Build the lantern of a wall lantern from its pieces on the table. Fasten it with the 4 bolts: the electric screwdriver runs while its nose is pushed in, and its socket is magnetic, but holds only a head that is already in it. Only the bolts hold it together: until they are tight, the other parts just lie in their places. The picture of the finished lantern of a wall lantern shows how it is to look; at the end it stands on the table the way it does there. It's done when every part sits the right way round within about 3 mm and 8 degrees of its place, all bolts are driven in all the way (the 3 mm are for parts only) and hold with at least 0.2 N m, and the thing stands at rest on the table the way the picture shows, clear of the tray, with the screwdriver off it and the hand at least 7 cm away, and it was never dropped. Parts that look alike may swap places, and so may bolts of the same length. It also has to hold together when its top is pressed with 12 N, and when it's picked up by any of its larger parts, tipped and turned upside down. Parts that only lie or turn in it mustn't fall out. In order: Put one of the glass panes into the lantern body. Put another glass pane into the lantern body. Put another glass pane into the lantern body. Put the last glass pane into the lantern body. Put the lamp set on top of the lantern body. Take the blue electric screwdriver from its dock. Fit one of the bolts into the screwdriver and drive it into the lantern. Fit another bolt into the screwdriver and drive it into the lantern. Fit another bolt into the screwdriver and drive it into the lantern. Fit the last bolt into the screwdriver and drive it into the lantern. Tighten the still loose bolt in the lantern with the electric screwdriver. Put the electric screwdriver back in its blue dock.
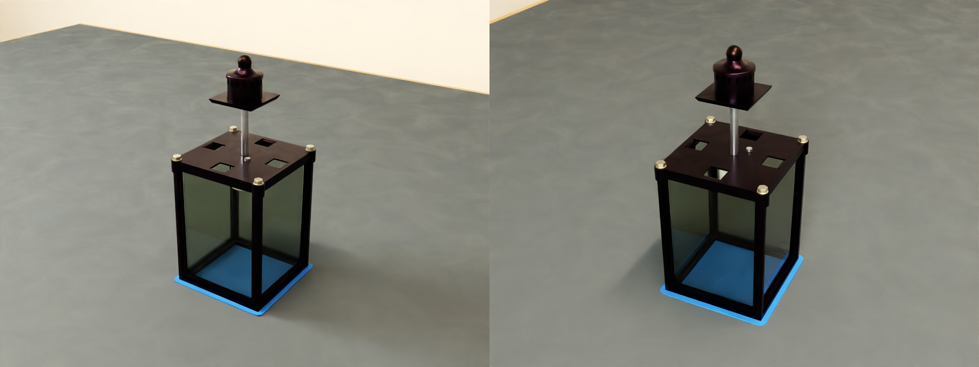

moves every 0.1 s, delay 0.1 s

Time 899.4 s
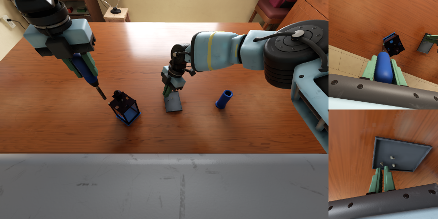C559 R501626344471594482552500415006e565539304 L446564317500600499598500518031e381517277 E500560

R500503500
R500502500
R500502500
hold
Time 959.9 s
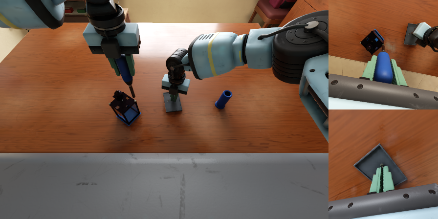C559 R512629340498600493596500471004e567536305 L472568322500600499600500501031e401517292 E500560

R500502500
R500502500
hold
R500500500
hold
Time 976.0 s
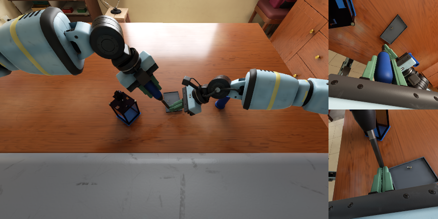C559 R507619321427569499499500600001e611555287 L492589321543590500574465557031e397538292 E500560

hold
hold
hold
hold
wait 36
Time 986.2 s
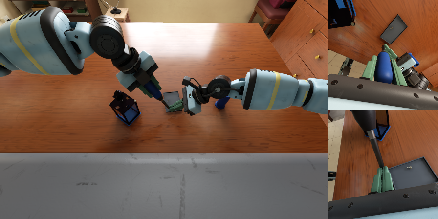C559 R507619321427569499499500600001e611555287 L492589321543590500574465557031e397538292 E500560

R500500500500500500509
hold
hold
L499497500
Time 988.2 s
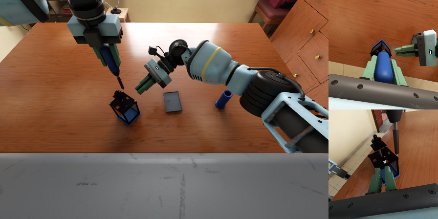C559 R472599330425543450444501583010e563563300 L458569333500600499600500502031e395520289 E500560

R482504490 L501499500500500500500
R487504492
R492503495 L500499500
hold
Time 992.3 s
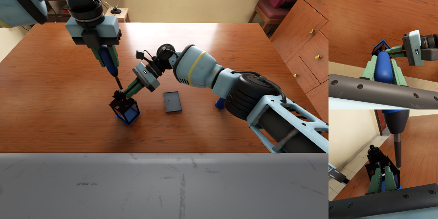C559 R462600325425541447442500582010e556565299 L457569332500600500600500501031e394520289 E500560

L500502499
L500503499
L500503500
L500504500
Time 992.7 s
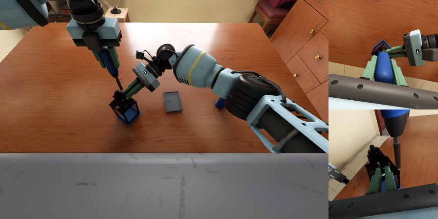C559 R462600325425541447442500582010e556565299 L457570332500600500600500501031e394520289 E500560

L500503500
L501502499
L501501499
L500501500
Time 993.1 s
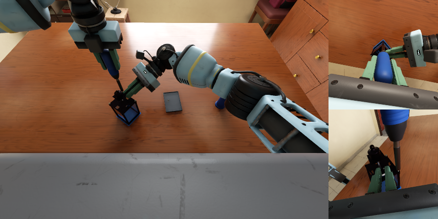C559 R462600325425541447442500582010e556565299 L458572332500600500600500501031e394521289 E500560

L500501500
L500501500
L500501499
L500501500
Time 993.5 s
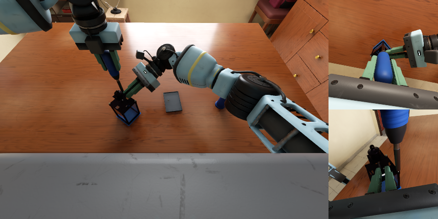C559 R462600325425541447442500582010e556565299 L458573332500600500600500501031e394522289 E500560

L500499500
hold
hold
hold
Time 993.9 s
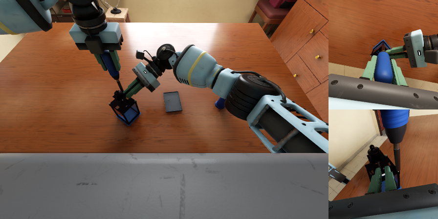C559 R462600325425541447442500582010e556565299 L458573332500600500600500501031e394522289 E500560

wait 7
L500498499
hold
L500499500
hold
L500501500
L500501500
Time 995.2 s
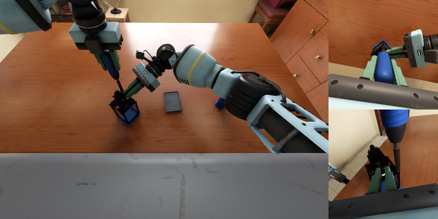C559 R462600325425541447442500582010e556565299 L458572332500600500600500501031e394522289 E500560

L500501500
L500501500
L500502500
hold
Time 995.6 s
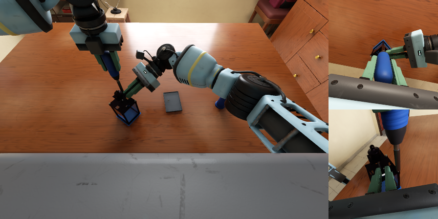C559 R462600325425541447442500582010e556565299 L457573332500600500600500501031e394522289 E500560

L500501500
L500501500
L500502500
L500499500
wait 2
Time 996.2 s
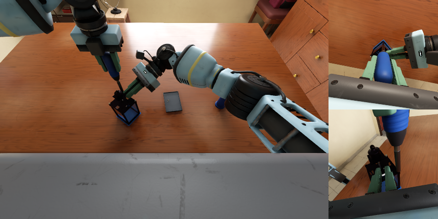C559 R462600325425541447442500582010e556565299 L457574332499600500600501501031e394522289 E500560

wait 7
L500500500
L500501500
L500502500
L500503500
L500504500
L501505500
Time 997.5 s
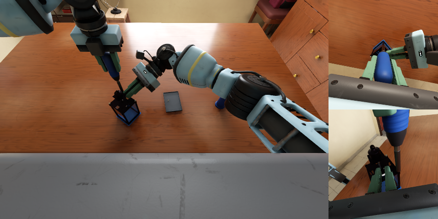C559 R462600325425541447442500582010e556565299 L457574332500600500600500501031e394523289 E500560

L501505500
L500505500
L500505500
hold
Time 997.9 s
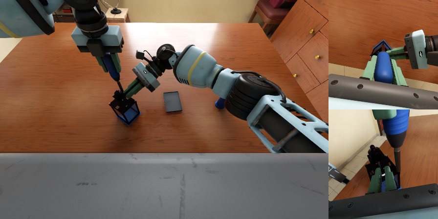C559 R462600325425541447442500582010e556565299 L457574332499600500600501501031e394523289 E500560

hold
L500505500
hold
hold
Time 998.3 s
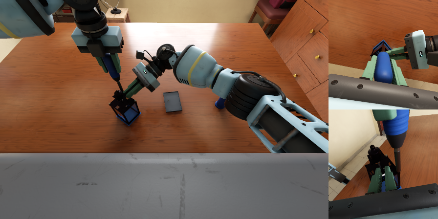C559 R462600325425541447442500582010e556565299 L457575332499600500600501501031e394523289 E500560

hold
hold
hold
hold
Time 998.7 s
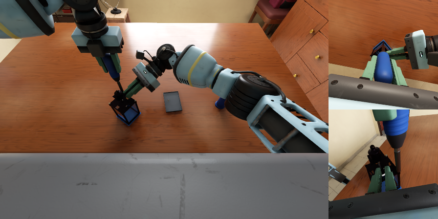C559 R462600325425541447442500582010e556565299 L457575332499600500600501501031e394523289 E500560

hold
hold
L500505500
hold
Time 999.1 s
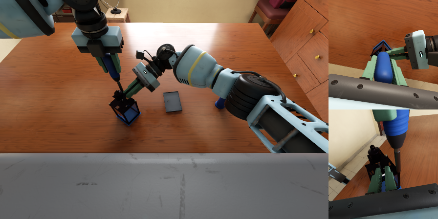C559 R462600325425541447442500582010e556565299 L457575332499600500600501501031e394523289 E500560

hold
L499505500
hold
hold
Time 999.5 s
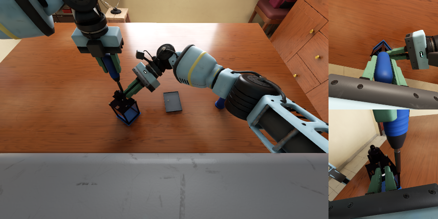C559 R462600325425541447442500582010e556565299 L457575332500600500600500501031e393523289 E500560

hold
L500504500
hold
hold
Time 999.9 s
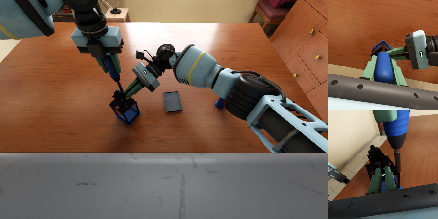C559 R462600325425541447442500582010e556565299 L457575332500600500600500501031e393523289 E500560

hold
hold
hold
L500505500
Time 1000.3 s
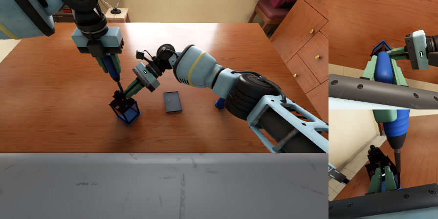C559 R462600325425541447442500582010e556565299 L457575332500600500600500501031e393523289 E500560

hold
hold
hold
hold
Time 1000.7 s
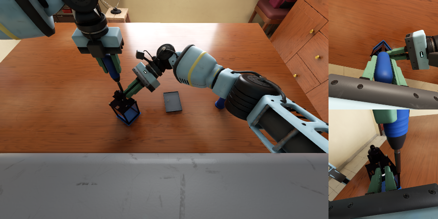C559 R462600325425541447442500582010e556565299 L457575332500600500600500502031e393523289 E500560

hold
hold
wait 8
R500501500
R500503501
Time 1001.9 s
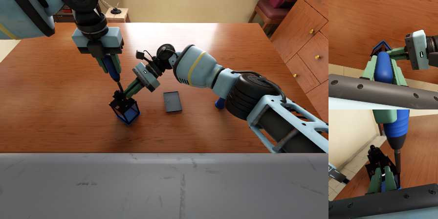C559 R462600325425541447442500582010e556565299 L457575332500600500600500501031e393523289 E500560

R500504501500499500500
R500504501
R501504500
R501504501
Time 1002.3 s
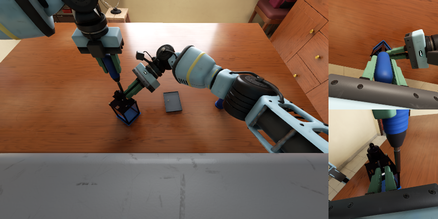C559 R462601325426541447441500581010e554565299 L457575332500600500600500501031e393523289 E500560

R500503501
R499502500
R500500500 L500500500
hold
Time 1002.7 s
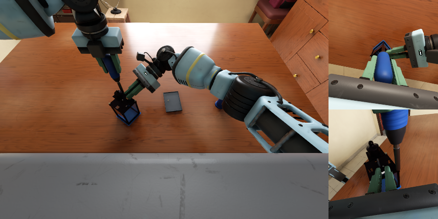C559 R463602325426540447441500581010e554565299 L457575332500600500600500501031e393523289 E500560

hold
L500502500
hold
hold
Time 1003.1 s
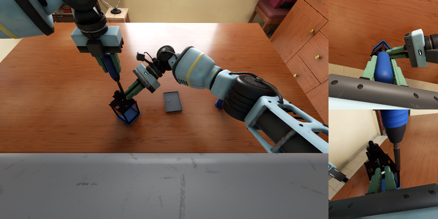C559 R463602325426541447441500581010e554565298 L457575332500600500600500501031e393523289 E500560

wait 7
R500501500
hold
R500502500 L500501500
L500497501
L500493501
L500487501
R502499501 L500483500
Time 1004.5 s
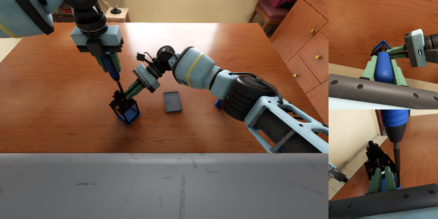C559 R463602325426540446441500581010e554565298 L457574332500600499600500501031e394523289 E500560

R506494504 L500485499
R514490510 L501488499
R524490517500501499500
R530494519496503494500
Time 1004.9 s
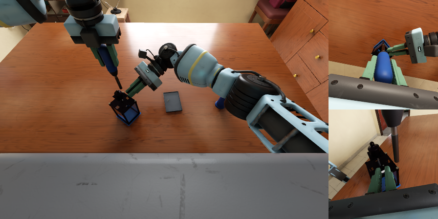C559 R466600327426541447441500581010e556564299 L457568332500600500600500501031e394520289 E500560

R530501516490509484500
R525508511486514475500
R518512506484517471500
R513515502483520470500
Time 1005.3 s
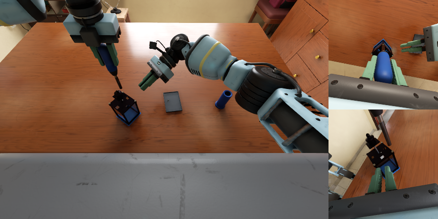C559 R478600334429550450454522586010e562559301 L457567332500600500600500501031e394520289 E500560

R512515500484523471500
R512514500486524471500
R512514501487526472500 L500499500
R512514501488527473500e505480504
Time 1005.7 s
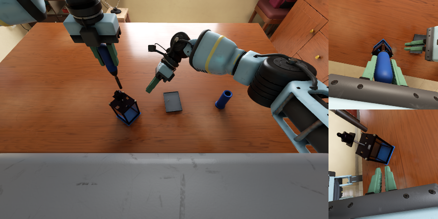C559 R483606335440568458500553585010e567554303 L457567332500600500600500501031e394520289 E500560

R513513501489529474500
R513512501490530475500
R514513502491531476500
R513513502493532477500
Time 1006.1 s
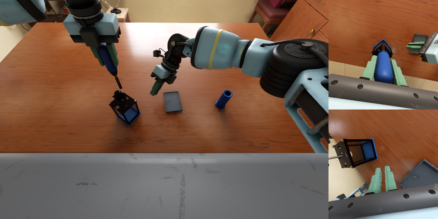C559 R489612336454583468555554563010e569545304 L457567332500600500600500501031e394520289 E500560

R513513502495533478500
R513513502497534479500
R513513502498535480500e488477501
R512512501500536482500
